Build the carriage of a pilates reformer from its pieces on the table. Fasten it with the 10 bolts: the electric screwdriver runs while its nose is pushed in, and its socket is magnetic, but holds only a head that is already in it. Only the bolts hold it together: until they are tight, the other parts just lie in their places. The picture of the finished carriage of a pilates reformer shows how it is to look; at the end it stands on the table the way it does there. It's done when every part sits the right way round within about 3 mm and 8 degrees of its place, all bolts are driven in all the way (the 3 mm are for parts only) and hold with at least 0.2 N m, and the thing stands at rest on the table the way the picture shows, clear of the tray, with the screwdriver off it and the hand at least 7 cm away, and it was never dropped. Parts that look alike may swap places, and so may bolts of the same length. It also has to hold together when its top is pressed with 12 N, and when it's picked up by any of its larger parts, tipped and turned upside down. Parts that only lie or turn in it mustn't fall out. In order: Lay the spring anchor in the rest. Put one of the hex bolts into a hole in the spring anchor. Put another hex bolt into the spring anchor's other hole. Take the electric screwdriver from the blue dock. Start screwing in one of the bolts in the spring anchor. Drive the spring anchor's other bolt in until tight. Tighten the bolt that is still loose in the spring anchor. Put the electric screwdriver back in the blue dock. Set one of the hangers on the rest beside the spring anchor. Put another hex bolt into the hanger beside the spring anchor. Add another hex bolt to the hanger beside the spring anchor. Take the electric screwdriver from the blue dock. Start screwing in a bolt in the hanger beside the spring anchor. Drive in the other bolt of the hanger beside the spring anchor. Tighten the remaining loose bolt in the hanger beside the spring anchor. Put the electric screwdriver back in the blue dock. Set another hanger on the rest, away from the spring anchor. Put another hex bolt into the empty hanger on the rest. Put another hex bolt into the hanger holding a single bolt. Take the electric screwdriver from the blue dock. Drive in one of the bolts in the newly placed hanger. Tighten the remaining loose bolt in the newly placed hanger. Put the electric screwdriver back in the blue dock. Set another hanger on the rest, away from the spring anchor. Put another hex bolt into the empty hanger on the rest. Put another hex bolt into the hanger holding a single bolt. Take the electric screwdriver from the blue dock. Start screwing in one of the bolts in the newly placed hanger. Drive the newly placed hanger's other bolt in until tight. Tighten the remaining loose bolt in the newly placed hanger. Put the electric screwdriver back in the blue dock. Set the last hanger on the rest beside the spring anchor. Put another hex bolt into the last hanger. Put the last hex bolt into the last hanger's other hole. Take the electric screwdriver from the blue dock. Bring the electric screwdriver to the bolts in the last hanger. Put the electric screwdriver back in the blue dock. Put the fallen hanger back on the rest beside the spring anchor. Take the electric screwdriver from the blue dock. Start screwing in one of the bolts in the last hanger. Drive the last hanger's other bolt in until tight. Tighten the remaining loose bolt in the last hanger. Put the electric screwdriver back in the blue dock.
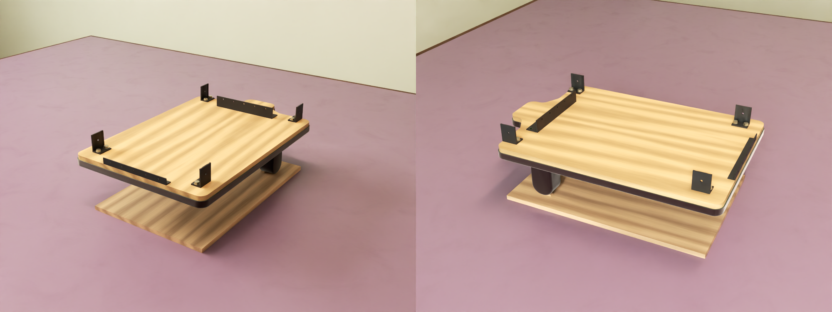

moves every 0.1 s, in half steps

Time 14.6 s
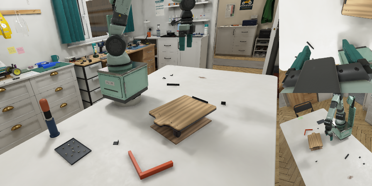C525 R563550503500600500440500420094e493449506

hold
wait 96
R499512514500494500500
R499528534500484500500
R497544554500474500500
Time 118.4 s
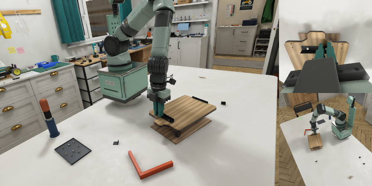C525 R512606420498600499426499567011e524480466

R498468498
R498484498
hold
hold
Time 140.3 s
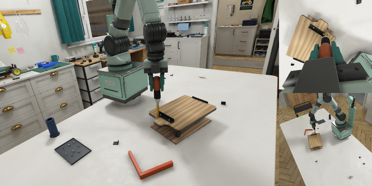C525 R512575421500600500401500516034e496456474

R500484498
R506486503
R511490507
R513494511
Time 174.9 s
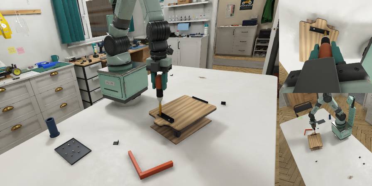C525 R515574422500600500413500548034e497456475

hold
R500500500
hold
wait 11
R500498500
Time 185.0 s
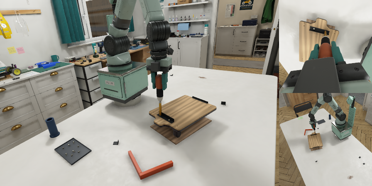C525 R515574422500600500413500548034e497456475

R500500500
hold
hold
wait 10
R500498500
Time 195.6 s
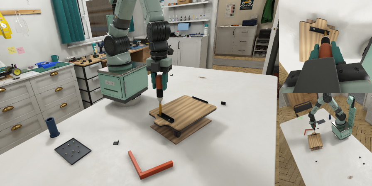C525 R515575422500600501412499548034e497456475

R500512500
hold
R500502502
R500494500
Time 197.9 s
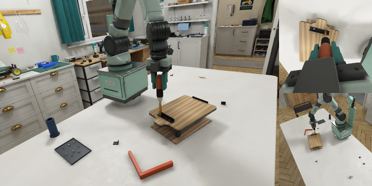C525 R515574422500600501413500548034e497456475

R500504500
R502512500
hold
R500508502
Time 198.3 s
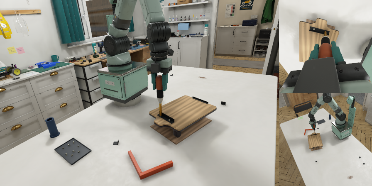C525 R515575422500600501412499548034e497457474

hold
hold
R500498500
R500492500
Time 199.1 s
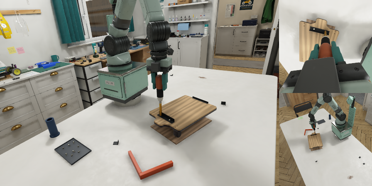C525 R515575422500600501413500548034e497456475

hold
hold
hold
hold
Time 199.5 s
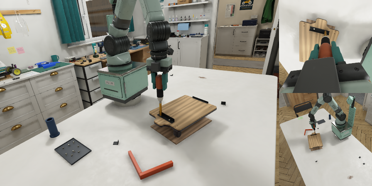C525 R515574422500600500413500548034e497456475

hold
hold
hold
hold
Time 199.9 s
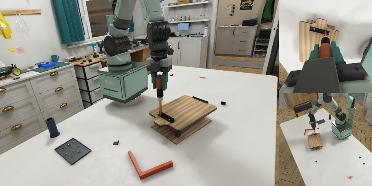C525 R515574422500600500413500548034e497456475

hold
hold
hold
hold
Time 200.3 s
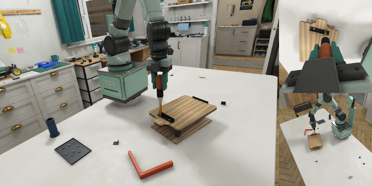C525 R515574422500600500413500548034e497456475

hold
hold
hold
hold
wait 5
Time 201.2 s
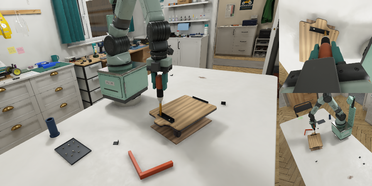C525 R515574422500600500413500548034e497456475

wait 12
R500496500
hold
R500496500500498500500
R500494500500494500500
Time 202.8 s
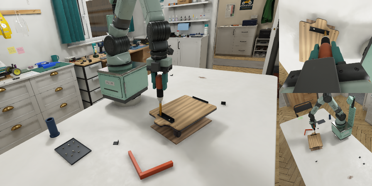C525 R515574422500600501412500548034e497456475

hold
R500494500
R500498500500504500500
R500498500500506500500
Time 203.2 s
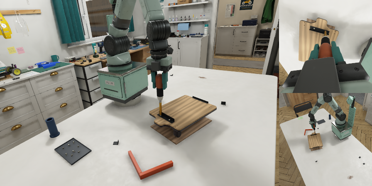C525 R515574422500600500412500547034e496456475

hold
hold
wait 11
R500494500
R500486500
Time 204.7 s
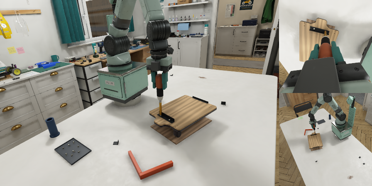C525 R515574422500600500412500548034e496456475

R500474500
R500462500
R503462492500494500500
R510470477500486500500
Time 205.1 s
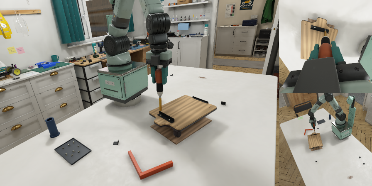C525 R515567422500600500412500547034e494454478

R520480464500476500500
R526492456500470500500
R526506456500468500500
R526514458500470500500
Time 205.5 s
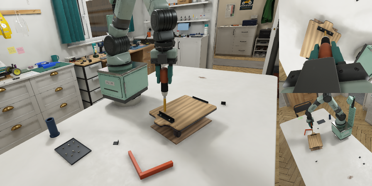C525 R519565414500600501405499531034e496457473

R519522468500476500500
R512528477498484500500
R505522488
R502508496500498500500
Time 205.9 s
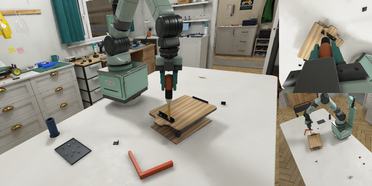C525 R522570408499600500401499517034e500461468

hold
hold
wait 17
R500500502
R501506506
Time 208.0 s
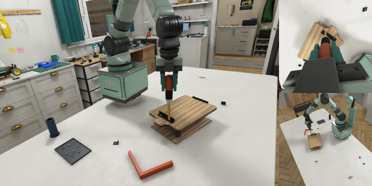C525 R522571408499600500401499516034e500461467

R505510513
R505510515
R503506512
R501504506
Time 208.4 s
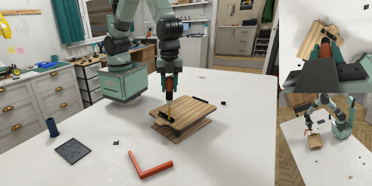C525 R523573411499600500401499516034e500461468

R500504502
hold
R500502500
hold
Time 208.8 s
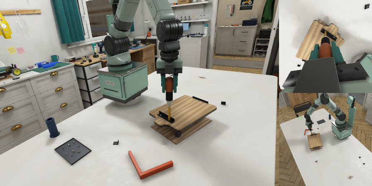C525 R523574411499600500401499516034e501461468

hold
R500500500
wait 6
R500502500
R500504500
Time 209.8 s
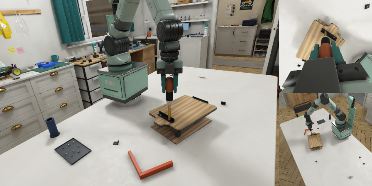C525 R523574411499600500401499516034e501461468

R500506500
R500510500
R500510500
R500506500
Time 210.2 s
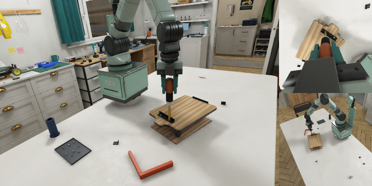C525 R523575411499600500401499516034e501462467

hold
R500500500
R500494500
hold
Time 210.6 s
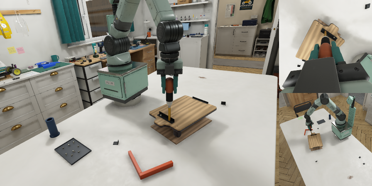C525 R523575411499600500401499516034e501462467

hold
hold
hold
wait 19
R500502500
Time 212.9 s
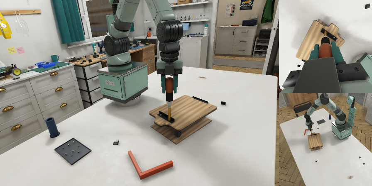C525 R523574411499600500401499516034e501462467

R500508500
R500514500
hold
hold
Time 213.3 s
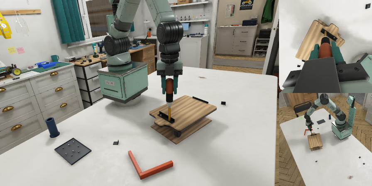C525 R523575411499600501401499516034e501462467

R500498500
R500494500
R500494500
hold
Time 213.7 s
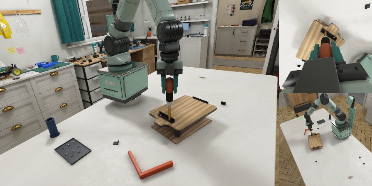C525 R523575411499600500401499516034e501462467

hold
hold
hold
hold
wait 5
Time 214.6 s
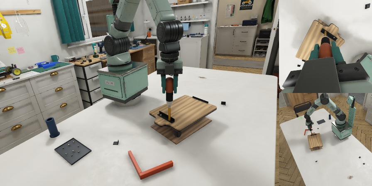C525 R523574411499600501401499516034e501462467

hold
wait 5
R500504500
R500512500
R500514500
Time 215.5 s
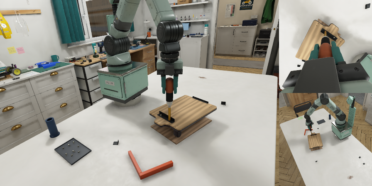C525 R523575411499600501401499516034e501462467

hold
hold
hold
R498502502
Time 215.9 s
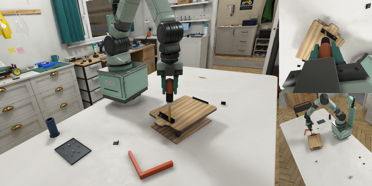C525 R524575411499600501401499516034e501462467

R498494502
R500494500
R500496500
hold
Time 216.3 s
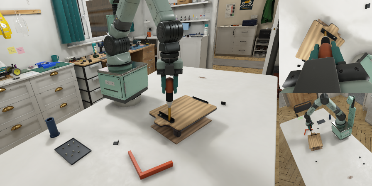C525 R523575411499600501401499516034e501462467

hold
hold
hold
hold
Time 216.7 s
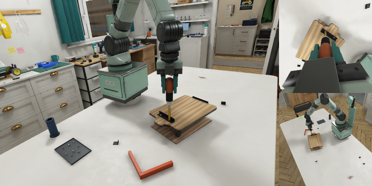C525 R523575411499600500401499516034e501462467

hold
hold
hold
hold
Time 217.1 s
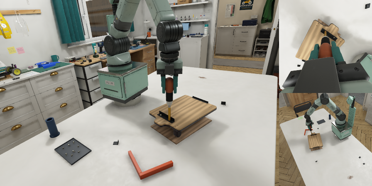C525 R523575411499600500401499516034e501462467

hold
hold
hold
hold
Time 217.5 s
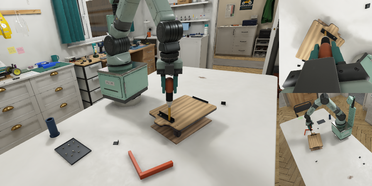C525 R523575411499600500401499516034e501462467

hold
R500500500
R500508500
R500514500
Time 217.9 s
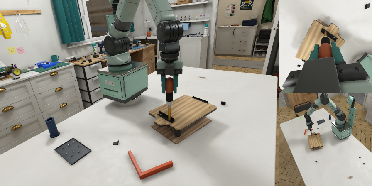C525 R523575411499600501401499516034e501462467

hold
hold
hold
hold
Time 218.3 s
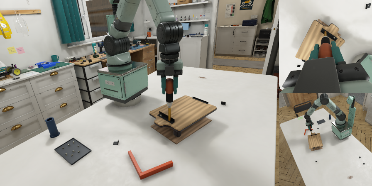C525 R523575411499600501401499516034e501462467

R500508500
hold
hold
R500504500
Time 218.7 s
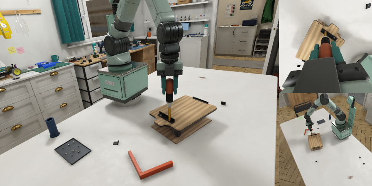C525 R523576411499600501401499516034e501462467

R500498500
R500494500
R498496500
hold
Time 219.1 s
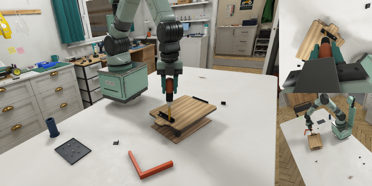C525 R523575411499600501401499516034e501462467

hold
R500498500
hold
hold
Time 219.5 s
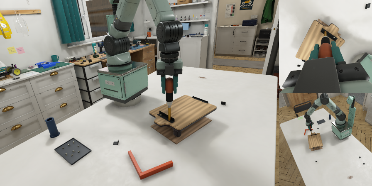C525 R523575411500600501401499516034e501462467

hold
hold
hold
hold
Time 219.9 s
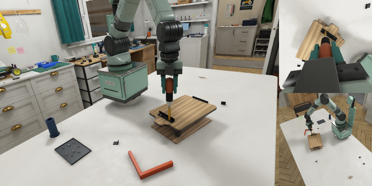C525 R523575411500600501401499516034e501462467

hold
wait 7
R500500500
R500508500
R500514500
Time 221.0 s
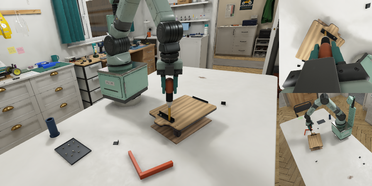C525 R523575411499600501401499516034e501462467

hold
R500508500
hold
hold
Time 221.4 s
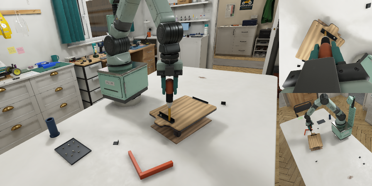C525 R523576411499600501401499516034e501462467

hold
hold
hold
hold
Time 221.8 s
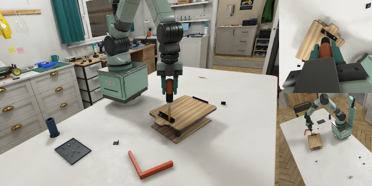C525 R523576411499600501401499516034e501462467

R500498500
R500492500
hold
hold
